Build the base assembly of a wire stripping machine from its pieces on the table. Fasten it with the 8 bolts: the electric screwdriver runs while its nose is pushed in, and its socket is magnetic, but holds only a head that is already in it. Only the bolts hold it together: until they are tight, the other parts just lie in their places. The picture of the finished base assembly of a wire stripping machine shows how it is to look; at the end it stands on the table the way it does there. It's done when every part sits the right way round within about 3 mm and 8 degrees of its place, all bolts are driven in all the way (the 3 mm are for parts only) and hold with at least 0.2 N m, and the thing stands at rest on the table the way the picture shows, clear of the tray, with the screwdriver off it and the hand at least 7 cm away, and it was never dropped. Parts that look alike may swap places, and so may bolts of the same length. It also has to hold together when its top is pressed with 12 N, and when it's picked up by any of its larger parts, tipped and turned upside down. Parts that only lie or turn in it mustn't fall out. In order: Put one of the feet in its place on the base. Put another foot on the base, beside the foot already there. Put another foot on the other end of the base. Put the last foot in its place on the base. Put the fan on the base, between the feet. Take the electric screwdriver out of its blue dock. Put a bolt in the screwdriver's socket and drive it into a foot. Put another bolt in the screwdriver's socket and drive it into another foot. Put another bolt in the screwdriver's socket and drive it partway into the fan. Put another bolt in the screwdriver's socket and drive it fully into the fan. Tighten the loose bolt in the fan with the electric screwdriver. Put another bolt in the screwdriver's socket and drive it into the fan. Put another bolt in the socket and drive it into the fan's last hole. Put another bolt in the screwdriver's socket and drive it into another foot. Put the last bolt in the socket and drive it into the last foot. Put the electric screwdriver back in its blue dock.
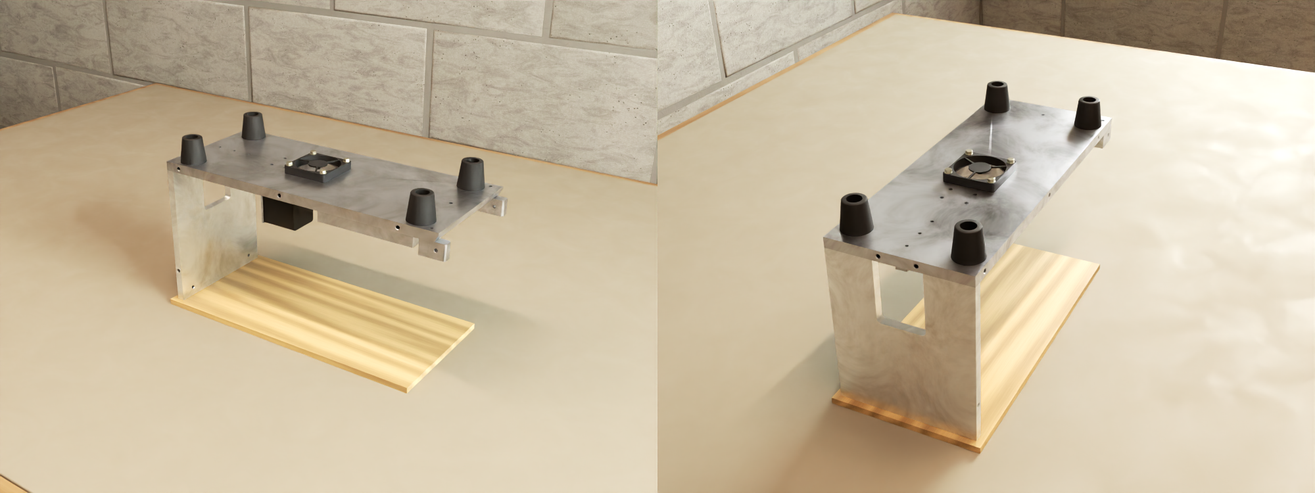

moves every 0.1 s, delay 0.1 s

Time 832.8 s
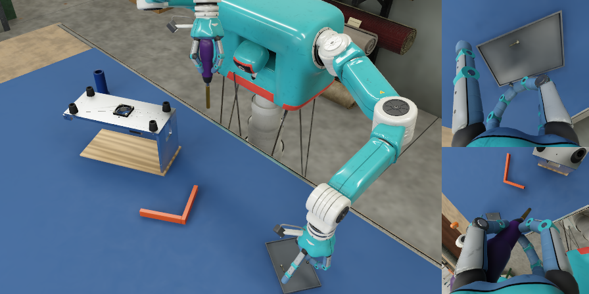C542 R493637481502592460569528567023t500477621i516500618m500514618r480500620e450616554 L554713390496600504433494574000t500505611i585500617m500495611r425500622e604648441

Ri480489487m496489494r531490478 L490486517508473505500
Ri480489487m496489494r531490478 L490488519510469505500
Ri480489487m496489494r531490478 L490490520511467504500
Ri480489487m496489494r531490478 L489490521512467503500m500510492
Ri480489487m496489494r531490478 L489491521514467503500
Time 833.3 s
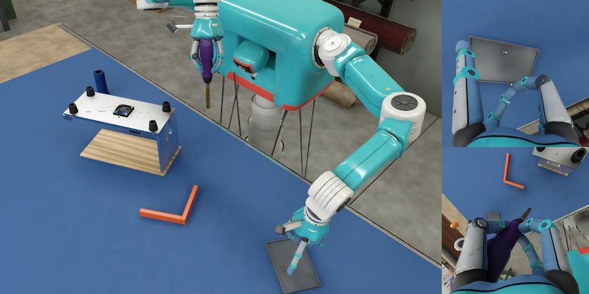C542 R493637481502592460569528567023t500477621i516500618m500514618r480500620e450616554 L547707400482597517405479522000t500505611i585500617m500495611r425500622e608645442

Ri480489487m496489494r531490478 L490492521515468502500
Ri480489487m496489494r531490478 L489492520516468501500
Ri480489487m496489494r531490478 L488492520517468500500
Ri480489487m496489494r531490478 L488493520518469499500
Ri480489487m496489494r531490478 L489494521518470499500
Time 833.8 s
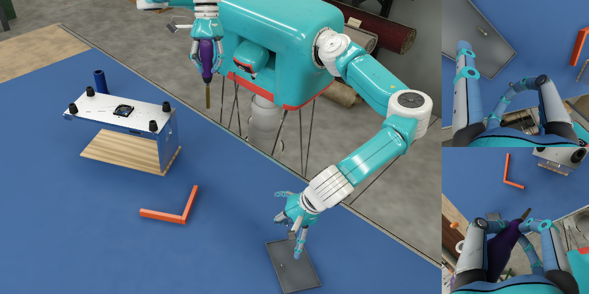C542 R493637481502592460569528567023t500477621i516500618m500514618r480500620e450616554 L541704412467589530412482457000t500505611i585500617m500495611r425500622e612645443

Ri480489487m496489494r531490478 L488494521519471498500
Ri480489487m496489494r531490478 L489494521521471497500e504496502
Ri480489487m496489494r531490478e500499501 L489494521522472496500
Ri480489487m496489494r531490478 L488494521522473495500e504498501
Ri480489487m496489494r531490478 L488496521524474494500
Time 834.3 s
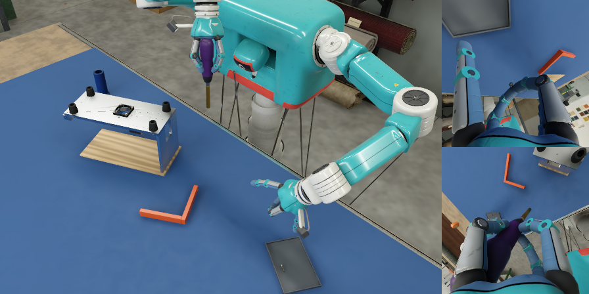C542 R493638481502592461569527567023t500477621i516500618m500514618r480500620e449617554 L534702424453578542448514416000t500505611i585500617m500495611r425500622e615644444

Ri480489487m496489494r531490478 L488492519524475494500
Ri480489487m496489494r531490478 L490496521525476493500t500495496
Ri480489487m496489494r531490478 L488496520526476493500
Ri480489487m496489494r531490478 L487497520527478492500
Ri480489487m496489494r531490478 L488496521527479491500
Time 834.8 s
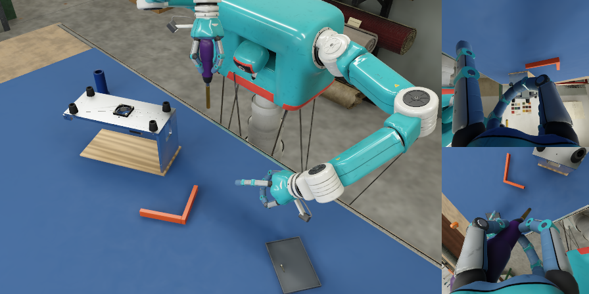C542 R492637481502592460569528567023t500477621i516500618m500514618r480500620e450616554 L526699435442562552493560420000t500505611i585500617m500495611r425500622e616645445

Ri480489487m496489494r531490478 L488496522528480491500
Ri480489487m496489494r531490478 L488496521528481490500
Ri480489487m496489494r531490478 L487496521529483490500
Ri480489487m496489494r531490478 L487495521530484490500
Ri480489487m496489494r531490478 L487496521530485489500
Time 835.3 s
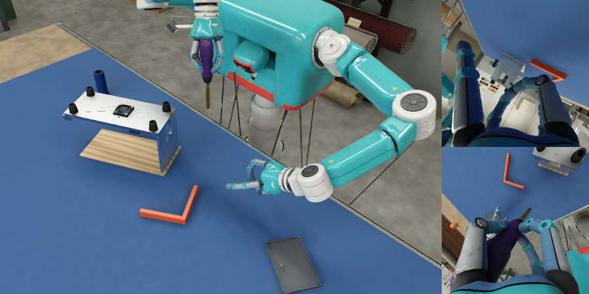C542 R492638481502592460569528567023t500477621i516500618m500514618r480500620e450616554 L519698446432544559530590467000t500505611i585500617m500495611r425500622e616647444

Ri479489487m496489494r531490478 L486496521530487488500
Ri479489487m496489494r531490478 L486496521531488488500
Ri479489487m496489494r531490478 L487496520531489488500
Ri479489487m496489494r531490478 L488497521532491488500e492506497
Ri479489487m496489494r531490478 L487497521532492488500
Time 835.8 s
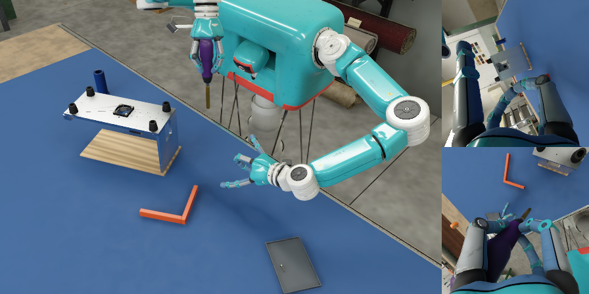C542 R493638481502592460569528567023t500477621i516500618m500514618r480500620e450616554 L511696458427524564552580530000t500505611i585500617m500495611r425500622e612651443

Ri479489487m496489494r531490478 L486497521532494488500
Ri479489487m496489494r531490478 L485497521531495487500
Ri479489487m496489494r531490478 L484497521529496488500
Ri479489487m496489494r530490478 L482497522525497490500
Ri479489487m496489494r530490478 L481498522519498492500
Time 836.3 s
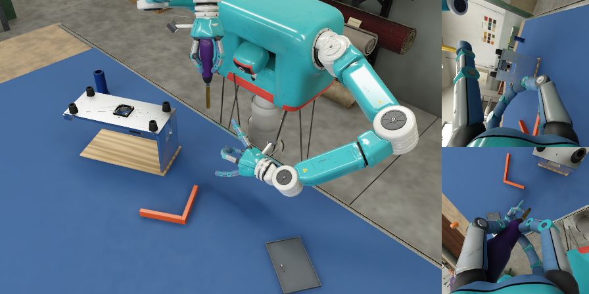C542 R493637481502592460569528567023t500477621i516500618m500514618r480500620e450616554 L502695470424505565562537569000t500505611i585500617m500495611r425500622e606657442

Ri479489487m496489494r530490478 L481498521514499495500
Ri479489487m496489494r530490478 L482498519509500497500
Ri479489487m496489494r530490478 L484498516
Ri479489487m496489494r530490478 L488498513
Ri479489487m496489494r530490478 L493498509500499500500
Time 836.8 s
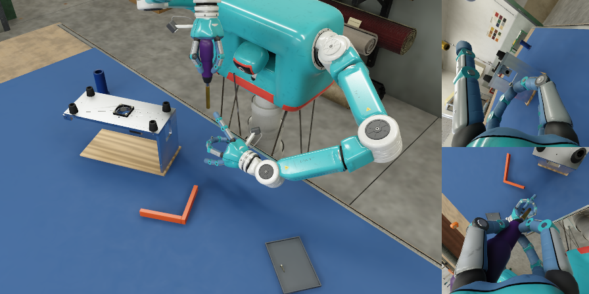C542 R492637481502592460569528567023t500477621i516500618m500514618r480500620e450616554 L493695479424500565564523574000t500505611i585500617m500495611r425500622e598663441

Ri479489487m496489494r530490478 L496498505
Ri479489487m496489494r530490478
Ri479489487m496489494r530490478
Ri479489487m496489494r530490478
Ri479489487m496489494r530490478
Ri479489487m496489494r530490478
Ri479489487m496489494r530490478
Ri479489487m496489494r530490478
Ri479489487m496489494r530490478
Ri479489487m496489494r530490478
Ri479489487m496489494r530490478
Ri479489487m496489494r530490478
Ri479489487m496489494r530490478
Ri479489487m496489494r530490478
Ri479489487m497489494r530490478
Ri479489487m497489494r530490478
Ri479489487m497489494r530490478
Ri479489487m497489494r530490478
Ri479489487m497489494r530490479
Ri479489487m497489494r530490479
Ri479489487m497489494r530490479
Ri479489486m497489494r530490478
Ri479489486m497489494r530490478
Ri479489487m497489494r530490479
Ri479489487m497489494r530490479
Ri479489487m497489494r530490479
Ri479489487m497489494r530490479
Ri479489486m497489494r530490478
Ri479489486m497489494r530490478
Ri479489487m497489494r530490479
Ri479489487m497489494r530490479
Ri479489487m497489494r530490479
Ri479489487m497489494r530490479
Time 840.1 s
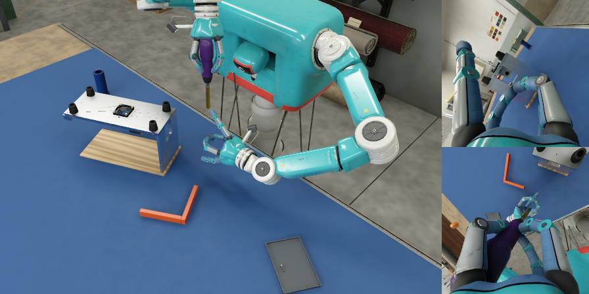C542 R493637481502592460569528567023t500478620i516500618m500514618r480500620e450616554 L492695480424500565563522574000t500505611i585500617m500495611r425500622e597663441

Ri479489487m497489494r530490479
Ri479489487m497489494r530490479
Ri479489487m497489494r530490479
R501500502500498500500i479489487m497489494r530490479
R501503502500496500500i479489487m497489494r530490479
R500509501500493500500i479489487m497489494r530490479
R500515501500490500500i479489487m497489494r530490479
R499521501500487500500i479489487m497489494r530490479
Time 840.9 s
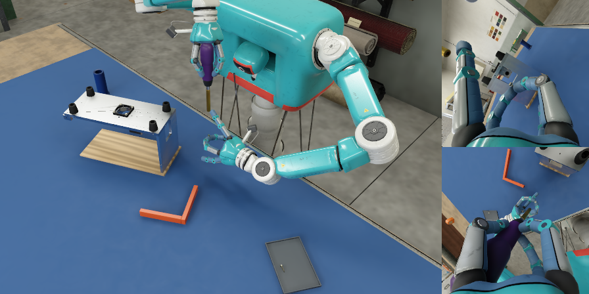C542 R493643481506592461562527574023t500478620i516500618m500514618r480500620e447620554 L492695480424500565563522574000t500505611i585500617m500495611r425500622e597663441

R499523501500485500500i479489487m497489494r530490479
R499522501500486500500i479489487m497489494r530490479
R500518500499488500500i479489487m497489494r530490479
R500513500499491500500i479489487m497489494r530490479
R500508501500494500500i479489487m497489494r530490479
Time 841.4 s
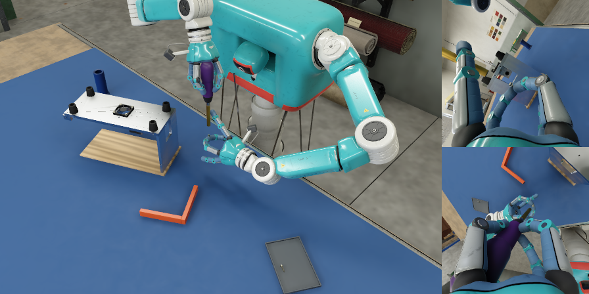C542 R492655481515592463543528586023t500478620i516500618m500514618r480500620e442630555 L492695480424500565563522574000t500505611i585500617m500495611r425500622e598663441

R501503502500497500500i479489487m497489494r530490479 Lm500510491
Ri479489487m497489494r530490479
Ri479489487m497489494r530490479
Ri479489487m497489494r530490479
Ri479489487m497489494r530490479
Ri479489487m497489494r530490479
Ri479489487m497489494r530490479
Ri479489487m497489494r530490479
Ri479489487m497489494r530490479
Ri479489487m497489494r530490479
Ri479489487m497489494r530490479
Ri479489487m497489494r530490479
Ri479489487m497489494r530490479
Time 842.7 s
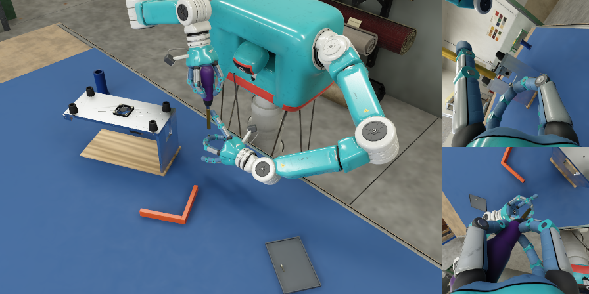C542 R492656481516592463540528587023t500478621i516500618m500514618r480500620e442631555 L492695480424500565563522574000t500505611i585500617m500495611r425500622e597663441

Ri479489487m497489494r530490479
Ri479489487m497489494r530490479
Ri479489487m497489494r530490479
Ri479489487m497489494r530490479
Ri479489487m497489494r530490479
Ri479489487m497489494r530490479
Ri479489487m497489494r530490479
Ri479489487m497489494r530490479
Ri479489487m497489494r530490479
Ri479489487m497489494r530490479
Ri479489487m497489494r530490479
Ri479489487m497489494r530490479
Ri479489487m497489494r530490479
Ri479489487m497489494r530490479 Lt500496497
Ri479489487m497489494r530490479
Ri479489487m497489494r530490479
Ri479489487m497489494r530490479
Ri479489487m497489494r530490479
Ri479489487m497489494r530490479
Ri479489487m497489494r530490479
Ri479489487m497489494r530490479
Ri479489487m497489494r530490479
Ri479489487m497489494r530490479
Ri479489487m497489494r530490479
Ri479489487m497489494r530490479
Ri479489487m497489494r530490479
Ri479489487m497489494r530490479
Ri479489487m497489494r530490479
Ri479489487m497489494r530490479
Ri479489487m497489494r530490479
Ri479489487m497489494r530490479
Rt500526483i479489487m497489494r530490479
Ri479489487m497489494r530490479
Ri479489487m497489494r530490479
Ri479489487m497489494r530490479
R500498501i479489487m497489494r530490479
R500500501i479489487m497489494r530490479
R500503501i479489487m497489494r530490479
R500506501i479489487m497489494r530490479
R500508501i479489487m497489494r530490479
R500507502i479489487m497489494r530490479
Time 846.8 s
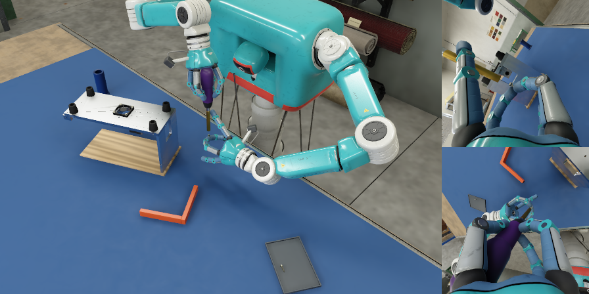C542 R492659481516592463540528587023t500478621i516500618m500514618r480500620e441633555 L492695480424500565563522574000t500505611i585500617m500495611r425500622e597663441

R500504502i479489487m497489494r530490479 L501497501
R500501501i479489487m497489494r530490479
R501500501i479489487m497489494r530490479
R502500501i479489487m497489494r530490479 Lm500511491
R502500501i479489487m497489494r530490479
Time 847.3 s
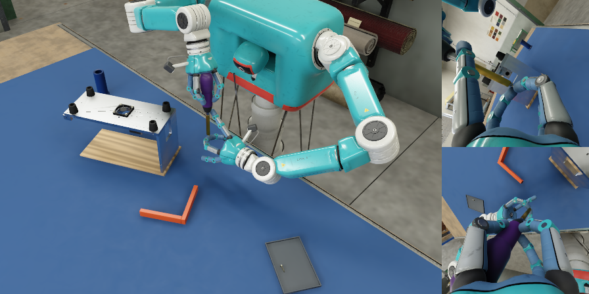C542 R492662481516592463540528587023t500478621i516500618m500514618r480500620e441635555 L492695480424500565563522574000t500505611i585500617m500495611r425500622e598663441

Ri479489487m497489494r530490479
R501499502i479489486m497489494r530490479
Ri479489486m497489494r530490479
R501499502i479489486m497489494r530490479
Ri479489487m497489494r530490479
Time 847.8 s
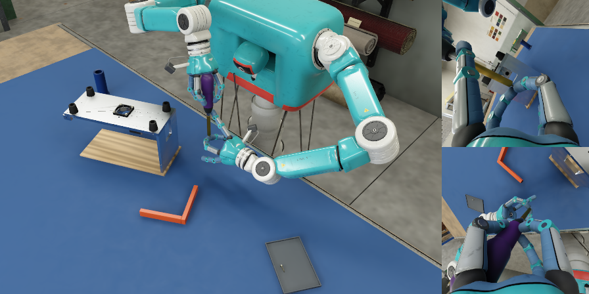C542 R492662482516592463540528587023t500478621i516500618m500514618r480500620e440635555 L492695480424500565563522574000t500506611i585500617m500495611r425500622e598663441

Ri479489487m497489494r530490479
R501499500i479489487m497489494r530490479
Ri479489487m497489494r530490479
Ri479489487m497489494r530490479
Ri479489487m497489494r530490479
Ri479489487m497489494r530490479
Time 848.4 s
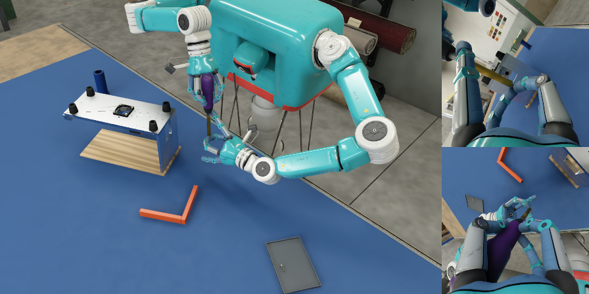C542 R492663482516592463540528587023t500478621i516500618m500514618r480500620e441635555 L492695480424500565563522574000t500506611i585500617m500495611r425500622e598663441

Ri479489487m497489494r530490479
Ri479489487m497489494r530490479
Ri479489487m497489494r530490479
Ri479489487m497489494r530490479
Ri479489487m497489494r530490479
Ri479489487m497489494r530490479
Ri479489487m497489494r530490479
Ri479489487m497489494r530490479
Ri479489487m497489494r530490479
Ri479489487m497489494r530490479
Ri479489487m497489494r530490479
Ri479489487m497489494r530490479
Ri479489487m497489494r530490479
Ri479489487m497489494r530490479
Ri479489487m497489494r530490479
Ri479489487m497489494r530490479
Ri479489487m497489494r530490479
Ri479489487m497489494r530490479
Ri479489487m497489494r530490479
Ri479489487m497489494r530490479
Ri479489487m497489494r530490479
Ri479489487m497489494r530490479
Ri479489487m497489494r530490479
Ri479489487m497489494r530490479
Ri479489487m497489494r530490479
Ri479489487m497489494r530490479
Ri479489487m497489494r530490479
Ri479489487m497489494r530490479
Ri479489487m497489494r530490479
Ri479489487m497489494r530490479
Ri479489487m497489494r530490479
Ri479489487m497489494r530490479
Ri479489487m497489494r530490479
Ri479489487m497489494r530490479
Ri479489487m497489494r530490479
Ri479489487m497489494r530490479
Ri479489487m497489494r530490479
Ri479489487m497489494r530490479
Ri479489487m497489494r530490479
Ri479489487m497489494r530490479
Ri479489487m497489494r530490479
Ri479489487m497489494r530490479
Ri479489487m497489494r530490479
Ri479489487m497489494r530490479
Ri479489487m497489494r530490479
Ri479489487m497489494r530490479
Ri479489487m497489494r530490479
Ri479489487m497489494r530490479
Ri479489487m497489494r530490479
Ri479489487m497489494r530490479
Ri479489487m497489494r530490479
Ri479489487m497489494r530490479
Ri479489487m497489494r530490479
Ri479489487m497489494r530490479
Ri479489487m497489494r530490479
Ri479489487m497489494r530490479
Ri479489487m497489494r530490479
Ri479489487m497489494r530490479
Ri479489487m497489494r530490479
Ri479489487m497489494r530490479
Ri479489487m497489494r530490479
Ri479489487m497489494r530490479
Ri479489487m497489494r530490479
Ri479489487m497489494r530490479 L500498501t500496498m500509493
Ri479489487m497489494r530490479 Lt500499499m500503497
Ri479489487m497489494r530490479 Lt500501500m500499500
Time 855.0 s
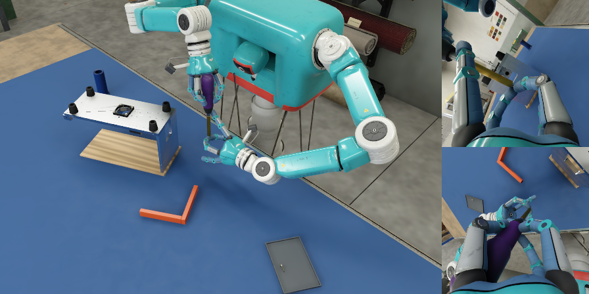C542 R492663482516592463540528587023t500478621i516500618m500514618r480500620e441635555 L492695480424500565563522574000t500506611i585500617m500495611r425500622e597663441

Rt500526482i479489486m497489494r530490479 Lt500502500m500498500
R501498501i479489486m497489494r530490479 Lt500503500m500496500
Ri479489487m497489494r530490479 Lt500504500m500495500
Ri479489487m497489494r530490479 L501499500t500507500i505500496m500493500r490500495
Rt500526483i479489487m497489494r530490479 Lt500507500i508500494r488500494
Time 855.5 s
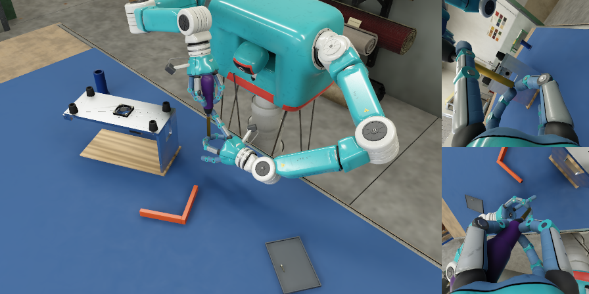C542 R492663482516592463540528587023t500478620i516500618m500514618r480500620e440635555 L492695480424500565563523574006t500510611i585500617m500491611r425500622e598663441

Ri479489487m497489494r530490479 Lt500502500i507500495r488500493
Ri479489487m497489494r530490479 Li504500497r491500494
Ri479489487m497489494r530490479 Li504500497
Ri479489487m497489494r530490479 Li504500496r496500497
Ri479489487m497489494r530490479 Lr497500497
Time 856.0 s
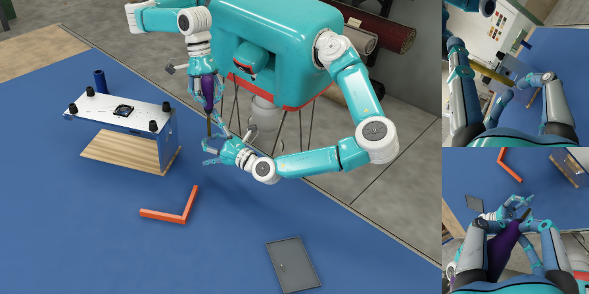C542 R492663482516592463540528587023t500478621i516500618m500514618r480500620e440635555 L492695480424500565563522574013t500513611i593500612m500487611r410500614e598663441

Ri479489487m497489494r530490479 Li503500497r497500497
Ri479489487m497489494r530490479 Lr497500497
Ri479489487m497489494r530490479 Lr497500497
Ri479489487m497489494r530490479
Ri479489487m497488494r530490479
Ri479489486m497488494r530490479
Ri479489487m497489494r530490479
Ri479489487m497488494r530490479
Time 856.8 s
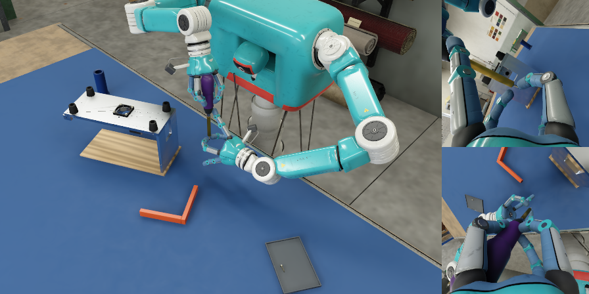C542 R492663482516592463540528587023t500478621i516500618m500514618r480500620e440635555 L492695480424500565563522574013t500513611i592500612m500487611r410500614e598663441

Ri479489487m497488494r530490479
Ri479489487m497488494r530490479
Ri479489487m497488494r530490479
Ri479489487m497488494r530490479
Ri479489487m497488494r530490479
Ri479489487m497488494r530490479
Ri479489487m497488494r530490479
Ri479489487m497488494r530490479
Ri479489487m497488494r530490479
Ri479489487m497488494r530490479
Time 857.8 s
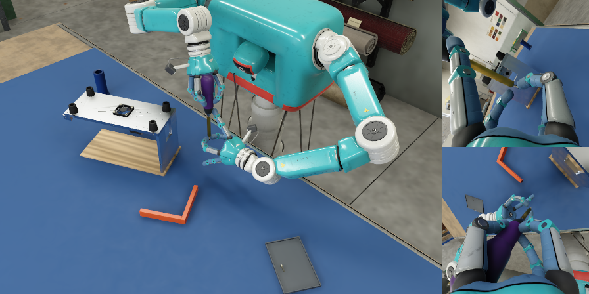C542 R492663482516592463540528587023t500478621i516500618m500514618r480500620e440635555 L492695480424500565563522574013t500513611i592500612m500487611r410500614e598663441

Ri479489487m497488494r530490479
Ri479489487m497488494r530490479
Ri479489487m497488494r530490479
Ri479489487m497488494r530490479
Ri479489487m497488494r530490479
Ri479489487m497488494r530490479
Ri479489487m497488494r530490479
Ri479489487m497488494r530490479
Ri479489486m497488493r530490479
Ri479489486m497488493r530490479
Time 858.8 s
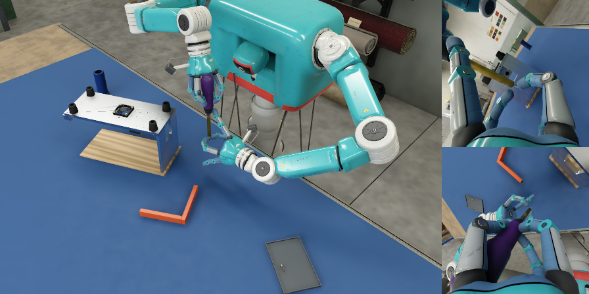C542 R492663482516592463540528587023t500478621i516500618m500514618r480500620e440635555 L492695480424500565563522574013t500513611i592500612m500487611r410500614e598663441

Ri479489487m497488494r530490479
Ri479489487m497488494r530490479
Ri479489487m497488494r530490479
Ri479489486m497488493r530490479
Ri479489486m497488493r530490479
Ri479489486m497488493r530490479 L502498500
R500497501i479489487m497488494r530490479 L504498497
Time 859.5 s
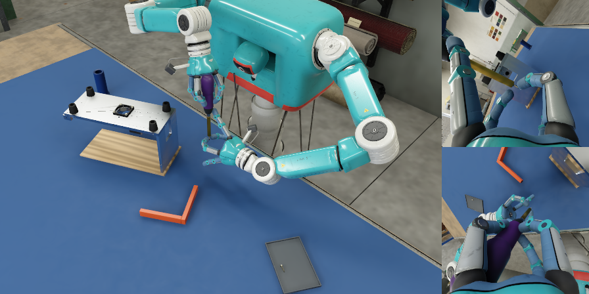C542 R492663482516592464540528587023t500478621i516500618m500514618r480500620e440635555 L492695480424500565563522574013t500513611i592500612m500487611r410500614e598663441

R499497501i479489487m497488494r530490479 L508499493
R497496501i479489487m497488494r530490479 L513499489
R492494501500502500500i479489486m497488493r530490479 L518498485498501499500
R486492500500505500500i479489486m497488493r530490479 L521498480496501497500r494500495
R479488499500508500500i479489486m497488493r530490479 L522498475494500495500t500497499i503500497m500504498
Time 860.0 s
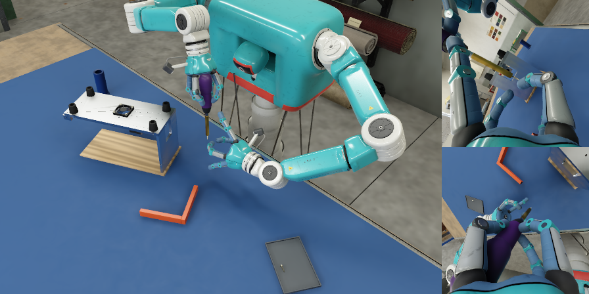C542 R489662482515592463542527586023t500478621i516500618m500514618r480500620e439634557 L498695474424502565564523573013t500513611i592500612m500487611r410500614e603658441

R474482499501511501500i479489487m497488494r530490479 L522498472492500493500t500495497i501500499m500507496r498500498
R469475499501515501500i479489487m497488494r530490479 L521499470489501491500t500494496i498500502m500509494r503500502
R467470499500517500500i479489486m497488493r530490479 L520500469487501489500t500495497i496500503m500508496r506500504
R466468499500518500500i479489486m497488493r530490479 L519501469486501488500i496500503r504500503
R467468499500519500500i479489486m497488493r530490479 L517501468486501488500t500503504i499500501m500495505r498500499
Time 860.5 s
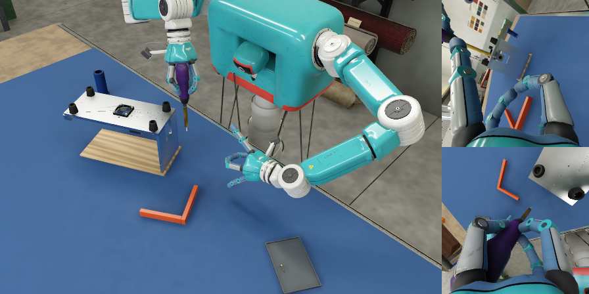C542 R472651481505592462563527573023t500478621i516500618m500514618r480500620e437626560 L510696457427527563568526568000t500507607i589500615m500496606r414500617e609644442

R469473498500519500500i479489487m497488494r530490479 L516500468486501488500i506500495r490500492
R471481498500517500500i479489486m497488494r530490479 L516499469486501488500i505500496
R476489499499513500500i479489486m497488493r530490479 L515500469486502488500i504500497
R482496500499510500500i479489486m497488493r530490479 L515500470486502487500i503500497r496500496
R488504501499507501500t500527482i479489486m497488493r530490479 L515501470486502487500i503500497r498500498
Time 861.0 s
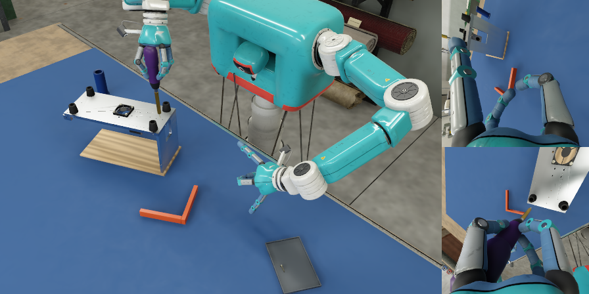C542 R456641480494592462582526550023t500478621i516500618m500514618r480500620e437620563 L518698439439558553576527559007t500510611i592500612m500490611r405500610e608635443

R493510501500504501500i479489486m497488493r530490479 L515502469486502488500i504500496
R497510500t500526483i479489487m497488494r530490479 L514504469486503488500
R499508500i479489487m497488494r530490479 L515504468487503487500
R500504501499500500500i479489487m497488494r530490479 L515504468487503487500
R501501502t500527482i479489486m497488493r530490479 L514504469487503487500
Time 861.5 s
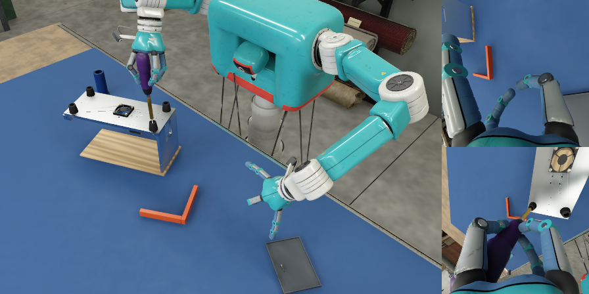C542 R453647479491592462585527546023t500478621i516500618m500514618r480500620e435623563 L527701420458583537585521549007t500510612i596500608m500490611r404500609e603632442

Ri479489486m497488493r530490479 L513505470487503487500
R501498501t500526483i479489487m497488494r530490479 L513507470487503487500
Ri479489487m497488494r530490479 L513509470487503486500e480496498
Ri479489486m497488493r530490479 L513510471487503486500
Rt500527482i479489486m497488493r530490479 L512512473488503488500
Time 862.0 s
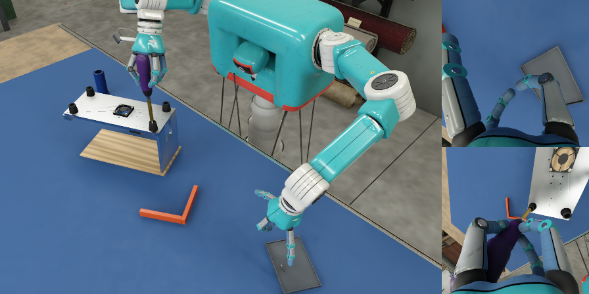C542 R453647479491592461585527545023t500478621i516500618m500514618r480500620e434623564 L534706402482597516591510539007t500510612i596500608m500490611r404500609e592630441

Ri479489486m497488493r530490479 L511514476490502489500
Rt500526483i479489487m497488494r530490479 L509513480492502491500
Ri479489487m497488494r530490479 L507511485494502494500
Ri479489486m497488493r530490479 L505509491496501497500
Rt500527482i479489486m497488493r530490479 L504507495498500498500
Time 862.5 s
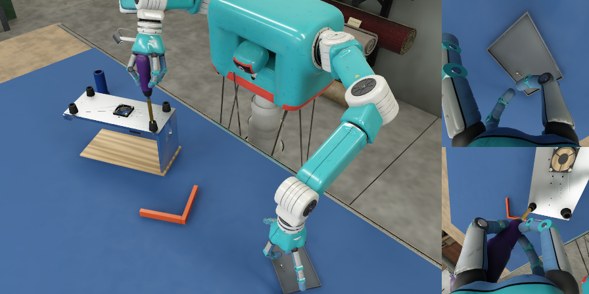C542 R453647479491592461585527545023t500478621i516500618m500514618r480500620e434623564 L539714390499600502594501535007t500510612i596500608m500490611r404500609e585634440

Ri479489486m497488493r530490479
Rt500526483i479489487m497488494r530490479
Ri479489487m497488494r530490479
R501498501i479489486m497488493r530490479
Rt500527482i479489486m497488493r530490479
Ri479489486m497488493r530490479
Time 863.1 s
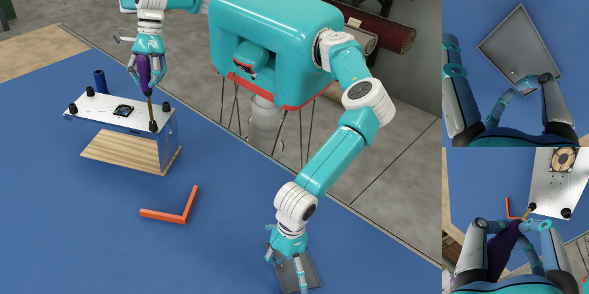C542 R453647479491592461585527545023t500478620i516500618m500514618r480500620e434623564 L540715389500600501594500535007t500510612i596500608m500490611r404500609e585635440

Rt500526483i479489487m497488494r530490479
Ri479489487m497488494r530490479
Ri479489486m497488493r530490479
Rt500527482i479489486m497488493r530490479
Ri479489486m497488493r530490479
Rt500526483i479489487m497488494r530490479
Ri479489486m497488493r530490479
Ri479489486m497488493r530490479
Rt500527482i479489486m497488493r530490479
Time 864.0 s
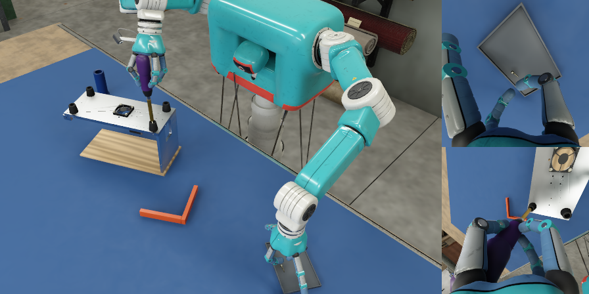C542 R453647479491592461585527545023t500478620i516500618m500514618r480500620e434623564 L540715389500600501594500535007t500510612i596500608m500490611r404500609e585635440

Ri479489486m497488493r530490479
Rt500526483i479489487m497488494r530490479
Ri479489486m497488493r530490479
Ri479489486m497488493r530490479
Rt500527482i479489486m497488493r530490479
R502498502i479489486m497488493r530490479
Rt500526483i479489487m497488494r530490479
R501499502i479489486m497488493r530490479
R501500502i479489486m497488493r530490479
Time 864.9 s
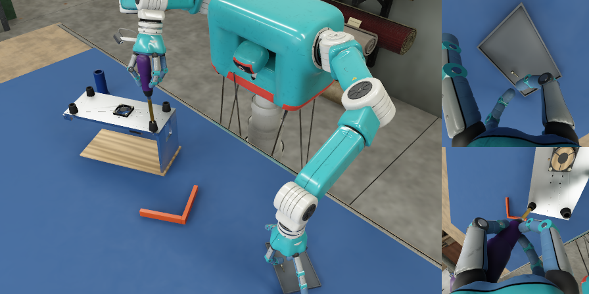C542 R453647480491592461585527546023t500478620i516500618m500514618r480500620e434624564 L540715389500600501594500535007t500510612i596500608m500490611r404500609e585635440

R501501501t500527482i479489486m497488493r530490479
R501501500i479489486m497488493r530490479
R501500501i479489486m497488493r530490479
R501500501t500526483i479489486m497488493r530490479
R500501501i479489486m497488493r530490479
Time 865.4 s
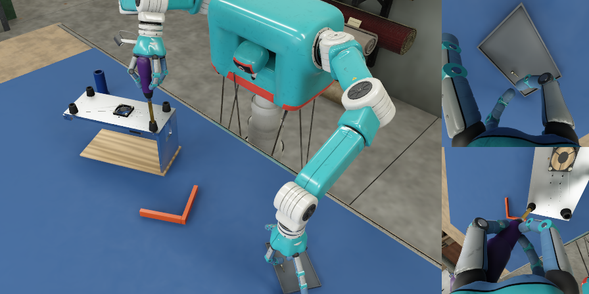C542 R453649480491592461585527546023t500478620i516500618m500514618r480500620e434625564 L540715389500600501594500535007t500510612i596500608m500490611r404500609e585635440

R501501501i479489486m497488493r530490479
R501502501t500527482i479489487m497488494r530490479
R500504501i479489487m497488494r530490479
R501498501t500526483i479489487m497488494r530490479
R501497501i479489487m497488494r530490479
